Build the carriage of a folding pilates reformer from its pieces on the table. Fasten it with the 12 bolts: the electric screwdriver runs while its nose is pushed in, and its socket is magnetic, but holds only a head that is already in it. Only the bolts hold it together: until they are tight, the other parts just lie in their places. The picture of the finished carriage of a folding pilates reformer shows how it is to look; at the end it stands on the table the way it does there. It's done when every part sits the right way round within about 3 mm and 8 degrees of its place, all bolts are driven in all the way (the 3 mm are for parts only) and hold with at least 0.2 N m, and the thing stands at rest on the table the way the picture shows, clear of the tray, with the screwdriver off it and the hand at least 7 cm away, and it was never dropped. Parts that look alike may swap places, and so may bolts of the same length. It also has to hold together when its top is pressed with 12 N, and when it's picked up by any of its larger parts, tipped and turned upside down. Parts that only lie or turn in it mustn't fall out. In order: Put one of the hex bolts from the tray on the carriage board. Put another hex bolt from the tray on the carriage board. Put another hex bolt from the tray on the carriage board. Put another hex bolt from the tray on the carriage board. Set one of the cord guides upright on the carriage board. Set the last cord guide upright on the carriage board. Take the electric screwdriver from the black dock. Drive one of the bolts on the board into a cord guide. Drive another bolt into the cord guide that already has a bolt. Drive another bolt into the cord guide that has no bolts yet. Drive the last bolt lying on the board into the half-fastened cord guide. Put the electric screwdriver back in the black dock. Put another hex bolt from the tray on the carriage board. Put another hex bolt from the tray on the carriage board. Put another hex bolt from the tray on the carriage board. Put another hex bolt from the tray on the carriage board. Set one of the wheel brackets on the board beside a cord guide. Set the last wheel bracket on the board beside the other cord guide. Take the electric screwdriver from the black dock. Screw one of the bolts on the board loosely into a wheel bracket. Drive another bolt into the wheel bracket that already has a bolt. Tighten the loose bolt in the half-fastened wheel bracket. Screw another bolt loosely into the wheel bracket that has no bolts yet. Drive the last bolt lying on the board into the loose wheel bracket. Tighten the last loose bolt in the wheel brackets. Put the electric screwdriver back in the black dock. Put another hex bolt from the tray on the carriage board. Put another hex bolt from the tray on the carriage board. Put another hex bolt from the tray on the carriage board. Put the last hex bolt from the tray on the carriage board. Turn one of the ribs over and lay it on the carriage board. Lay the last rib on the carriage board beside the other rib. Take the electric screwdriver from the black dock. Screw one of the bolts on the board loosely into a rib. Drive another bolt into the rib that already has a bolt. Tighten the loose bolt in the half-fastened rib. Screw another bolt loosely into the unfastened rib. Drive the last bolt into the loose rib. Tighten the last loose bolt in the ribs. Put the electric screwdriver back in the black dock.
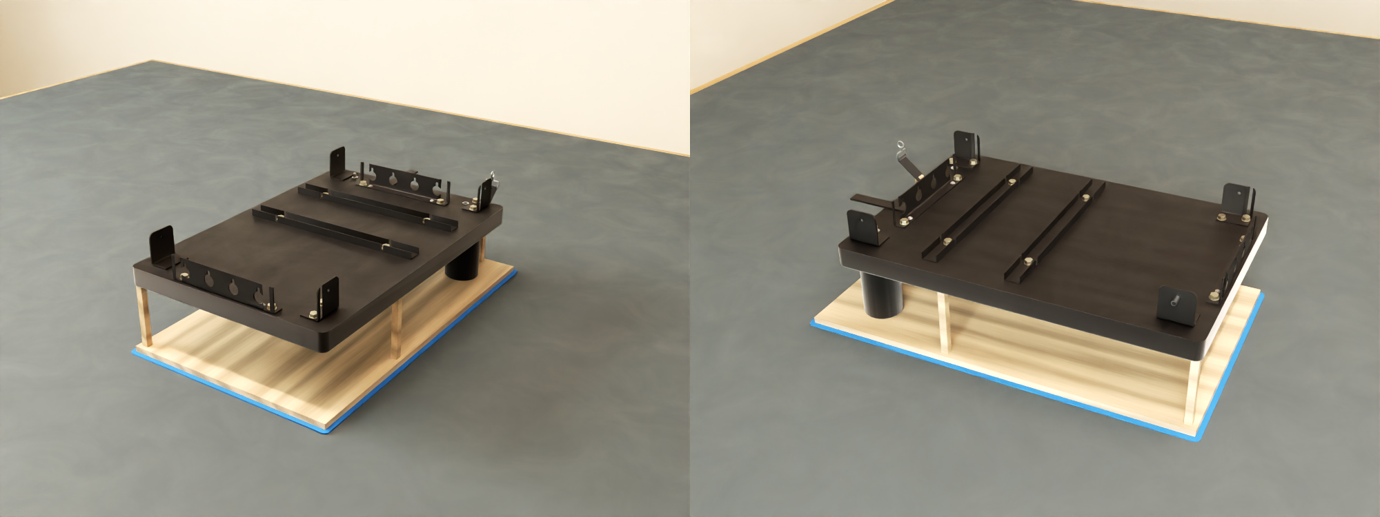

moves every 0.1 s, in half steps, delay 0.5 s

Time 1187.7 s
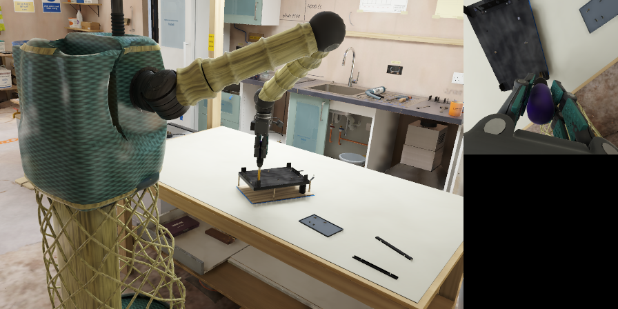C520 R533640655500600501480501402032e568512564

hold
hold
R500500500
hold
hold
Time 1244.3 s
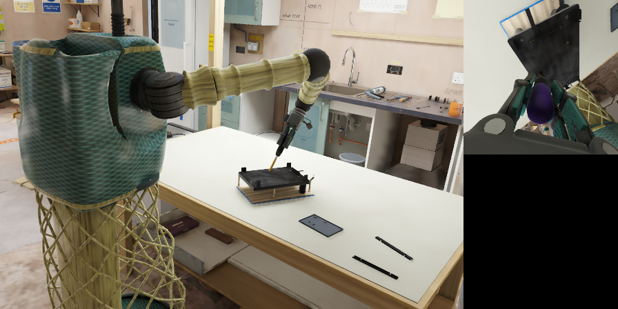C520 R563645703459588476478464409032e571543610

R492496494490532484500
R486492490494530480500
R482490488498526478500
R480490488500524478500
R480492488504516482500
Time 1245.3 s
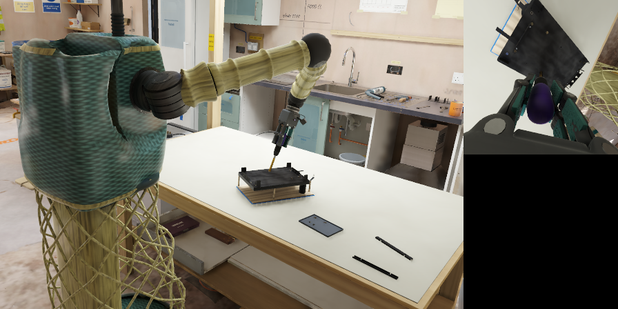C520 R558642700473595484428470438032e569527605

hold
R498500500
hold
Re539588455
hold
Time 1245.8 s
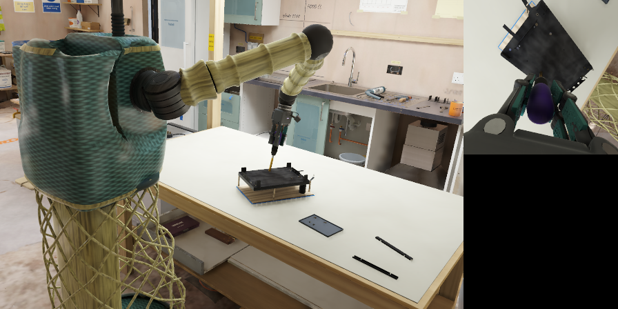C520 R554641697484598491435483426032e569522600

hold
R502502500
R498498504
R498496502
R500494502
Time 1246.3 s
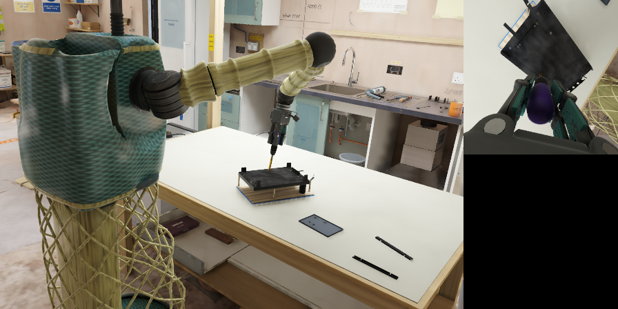C520 R554641697484598491435483426032e573532595

R502492500
R500488502
R496482500
R496480498500500498500
R494482492502500494500
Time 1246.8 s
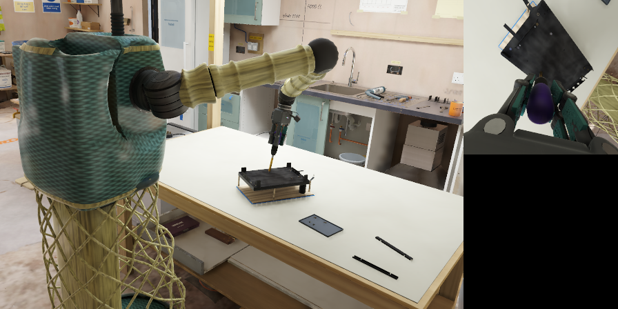C520 R554641697484598491435483426032e573533594

R490482486506500490500
R486482480510500486500
R482484474512500482500
R484490478510500484500
R486496486506500490500
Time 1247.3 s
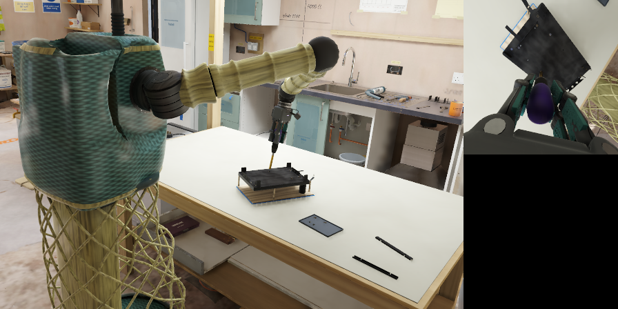C520 R554637697486599492435485426032e573531592

hold
hold
R498496500500500500500
R498496500
hold
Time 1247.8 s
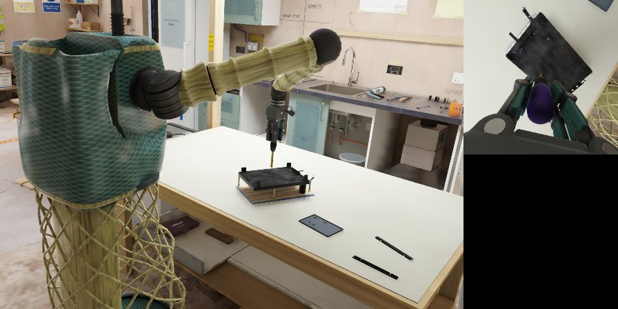C520 R550635692499600501434500425032e572524585

hold
hold
hold
hold
hold
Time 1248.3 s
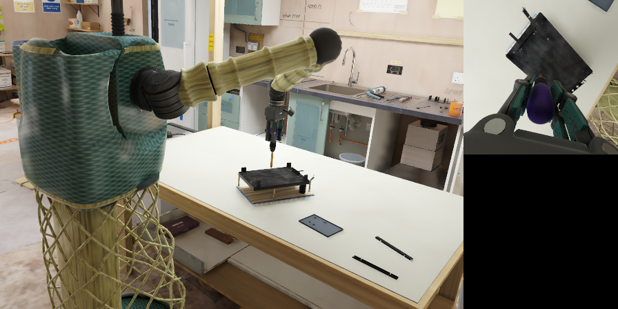C520 R550635692500600501434501425032e572524585

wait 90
R500498500
R506498500500500504500
R516500502500500512500
R528502502498500518500
R536504504496500522500
R534508506496500524500
R528508506498500520500
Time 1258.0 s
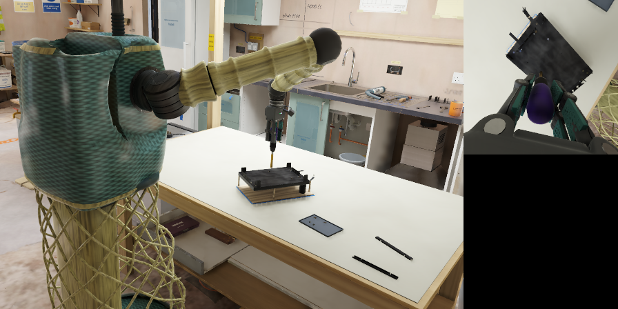C520 R550635692498600501434500425032e573525585

R518508504498500512500
R508504500498500506500
hold
hold
hold
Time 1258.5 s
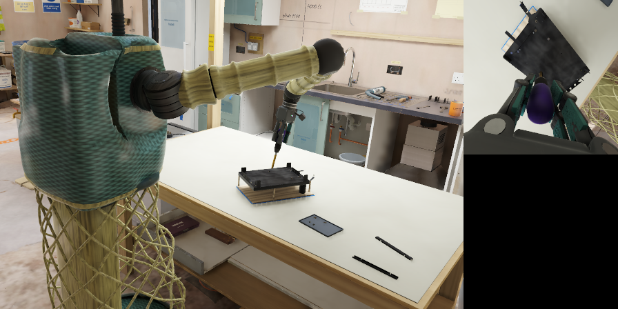C520 R559637692478598498435485425032e575534582

R498498502
hold
hold
hold
hold
hold
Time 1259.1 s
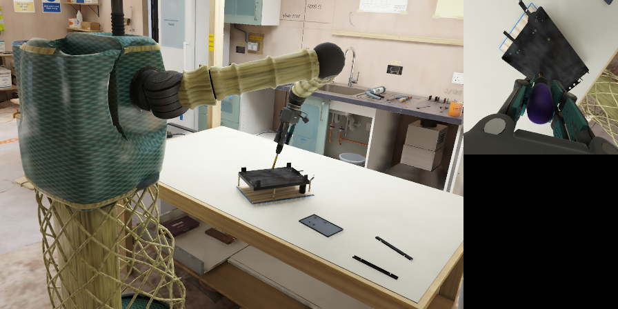C520 R560638692476597498436482426032e576535583

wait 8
R496500502
R492504504
R486508508
R484510510
R488510508
R492506504
hold
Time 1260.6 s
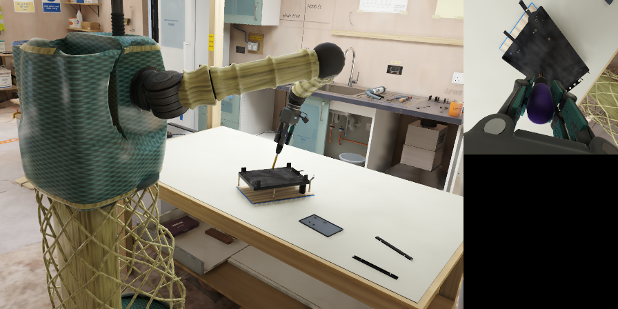C520 R560638693476597498436482426032e576535584

R498498500
hold
hold
hold
hold
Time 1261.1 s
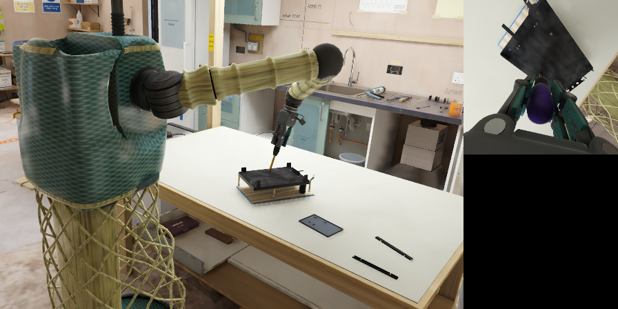C520 R557641695476597498436482426032e576536586

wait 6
R498500500
hold
R498502500
hold
R498500500
R498500500498504502500
R498500500496512500500
R504502502494518504500
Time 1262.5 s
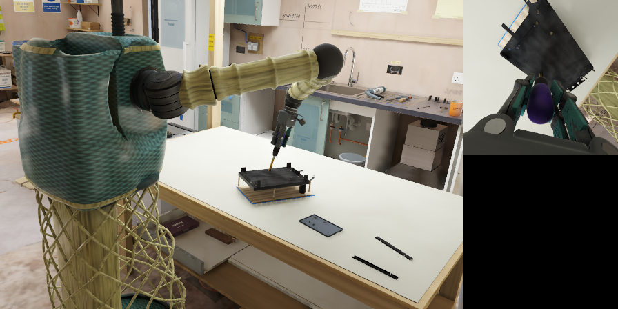C520 R557641695476597498436483426032e576536586

R516506504490522514500
R526510504488526520500
R528512504488526520500
R526514504486526518500
R520514504484528514500
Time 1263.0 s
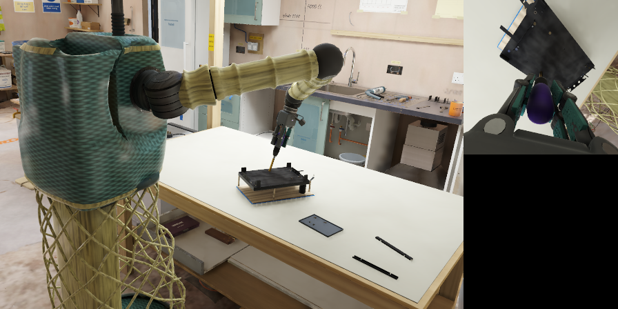C520 R558642695475597498430480431032e576536587

R514512502492514510500
R508504500506488504500
R500500500514472500500
R498500500518468500500
R500500500518468500500
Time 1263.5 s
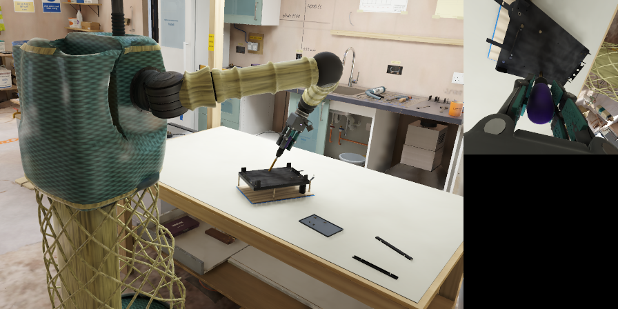C520 R565645696455589495422458454032e577544590

R500500500518466500500
R500500500518466500500
R500500500518466500500
R500500500518466500500
R500500500518468500500
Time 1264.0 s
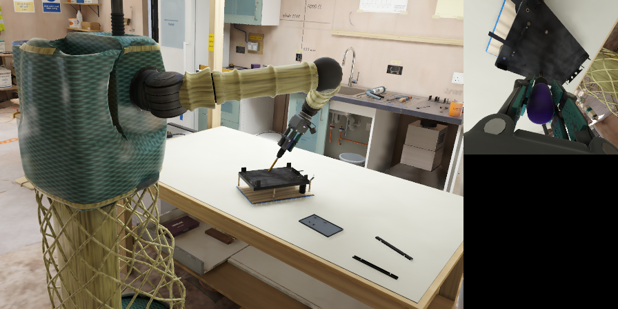C520 R565645696452588495436461434032e577548589

R500500500518468500500
R500500500518468500500
R498500500
R498500500496508496500
R496500500486526496500
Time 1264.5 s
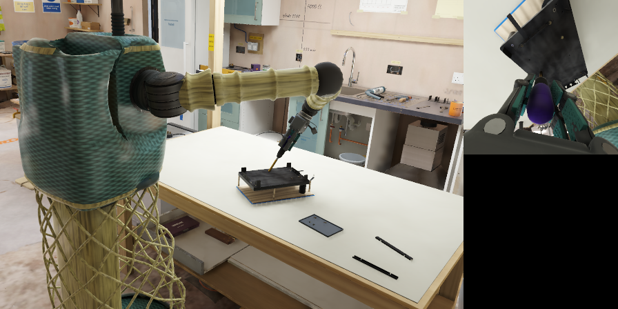C520 R565645696452588494462473411032e578552588

R496500500482530496500
R494498500482532494500
R492496500484532492500
R488494498486530490500
R482492498488530486500
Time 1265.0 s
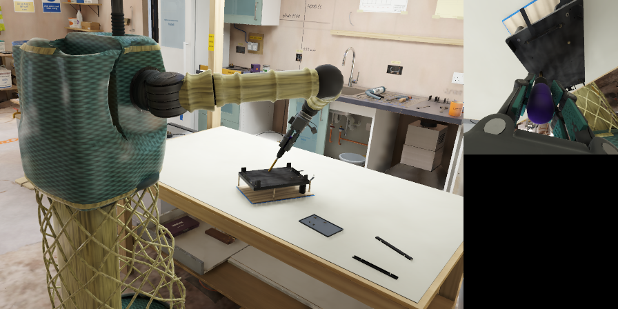C520 R565645696452588495466476409032e578552587

R476490496490528482500
R476490496492524482500
R476490496498512482500
R476492498504496484500
R476494498506484484500
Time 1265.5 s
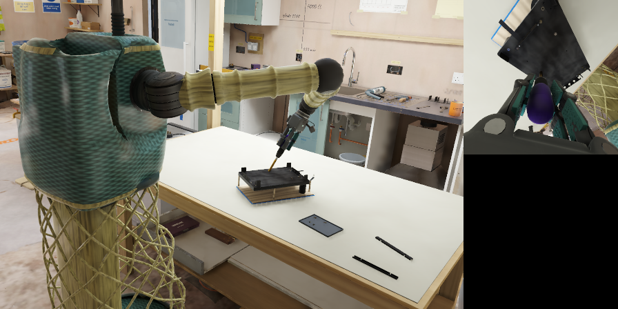C520 R563644695459591496438469428032e577546587

R476494498506480484500
R482496498506484488500
hold
hold
hold
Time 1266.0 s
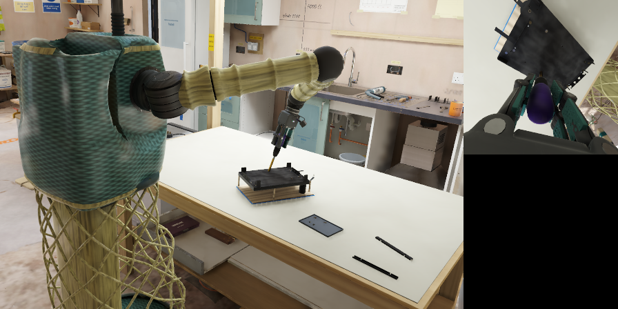C520 R557642695475597498430481431032e576537586

hold
Re506522490
hold
hold
R500498500
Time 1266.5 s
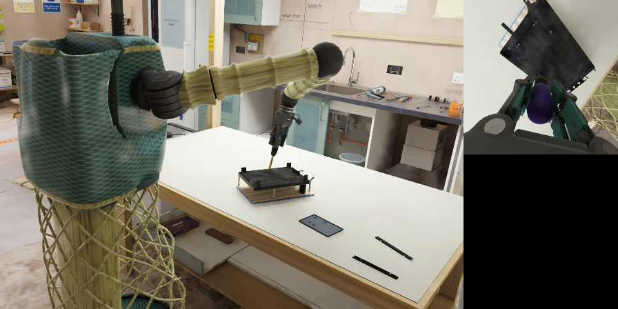C520 R555641694480598499434486426032e575535586

hold
R498496502
R498494502
R500488500
R500486500
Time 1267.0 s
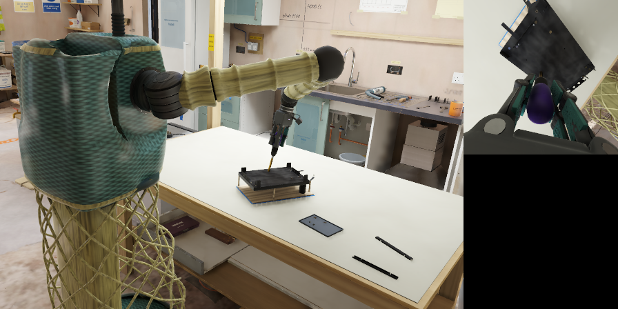C520 R555641694480598499434486426032e576538585

R498484500
R498482498500498496500
R492482496502498492500
R484482492502500486500
R478482488502500482500
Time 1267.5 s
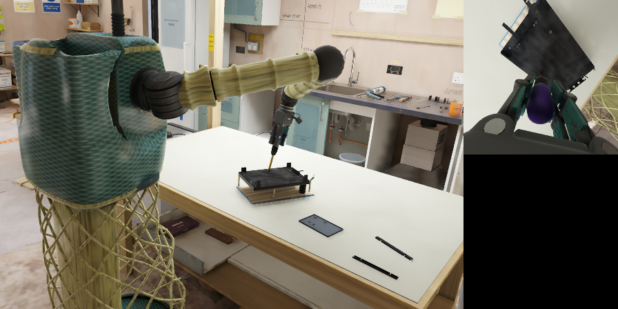C520 R555640695480598499434486426032e576537584

R478484490504500480500
R482490492502500484500
R490494494502500490500
hold
R498498498500500498500
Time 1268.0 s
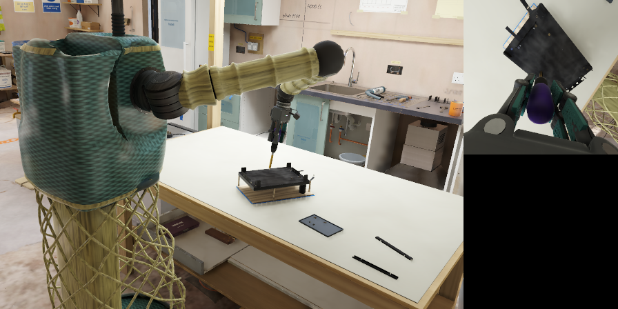C520 R552635693491600500434494425032e575532583

hold
hold
hold
hold
hold
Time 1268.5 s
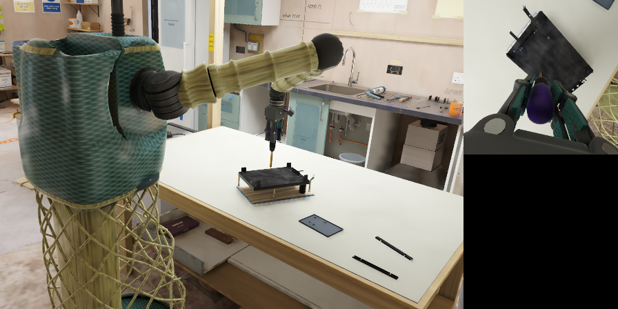C520 R550635692499600502434501425032e574528583

hold
hold
hold
hold
hold
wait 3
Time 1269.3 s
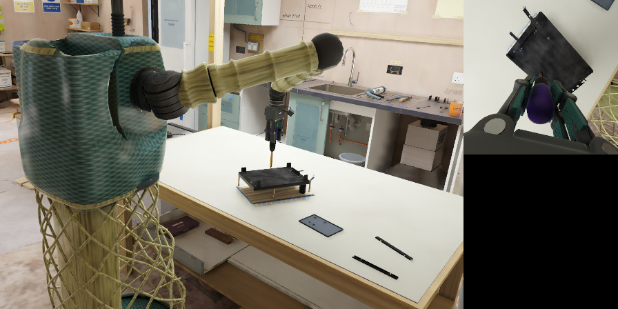C520 R549634692500600502434501425032e574528583

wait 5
R504496498500498500500
R512494496500494500500
R528494490500490500500
R548492481500482500500
R564490475500476500500
R578488471500470500500
R584488469500468500500
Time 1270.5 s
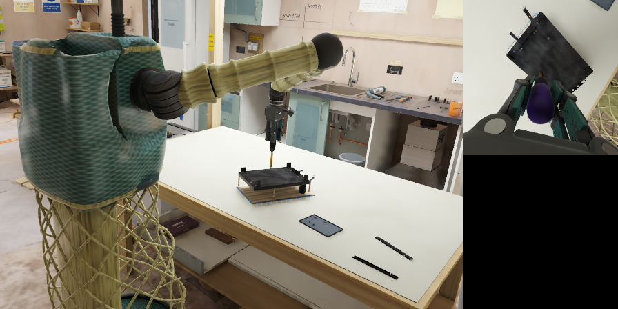C520 R550634691500600502435501424032e574528582

R586486471500468498500
R578488473498468498500
R570492473498472498500
R554500477500478498500
R538508484500484500500
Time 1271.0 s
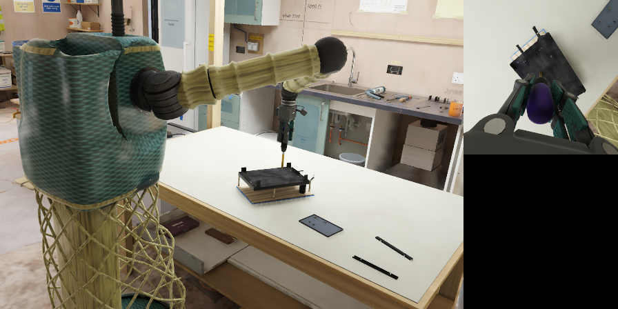C520 R567632685499600502453501412032e575532570

R522512492500490500500
R510512498
R500508500
hold
hold
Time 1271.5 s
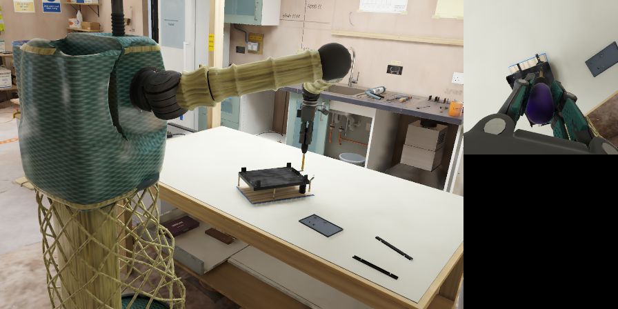C520 R586631677499600501477501403032e576535563

hold
hold
hold
hold
hold
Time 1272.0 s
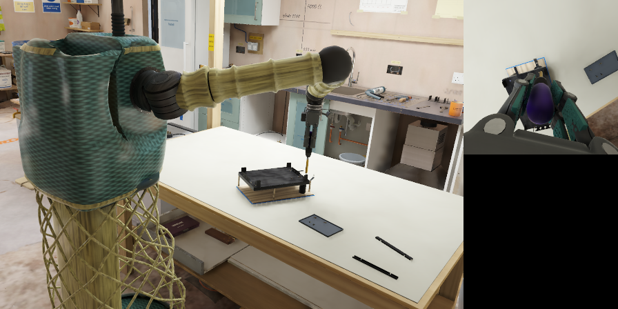C520 R588634677499600501480501402032e576536563

hold
hold
hold
hold
hold
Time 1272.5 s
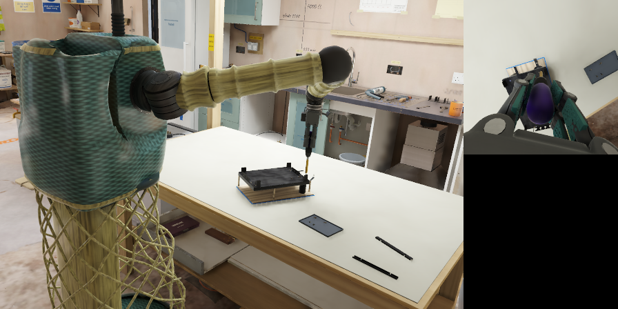C520 R588634677499600501480501402032e576536563

hold
hold
hold
hold
hold
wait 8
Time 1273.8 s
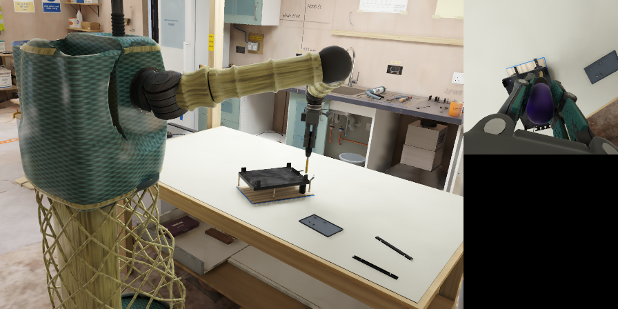C520 R588634677499600501480501402032e576536563

hold
hold
hold
hold
hold
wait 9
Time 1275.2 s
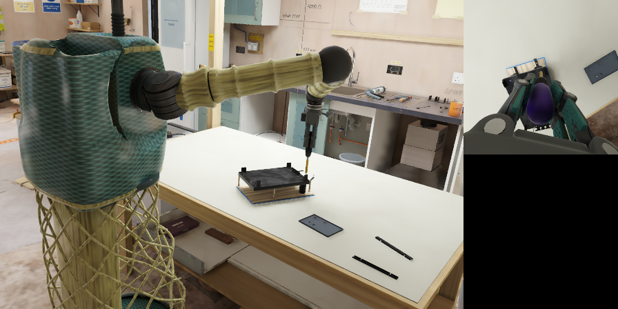C520 R588634677499600501480501402032e576536563

hold
hold
hold
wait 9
R498502500
R498508500
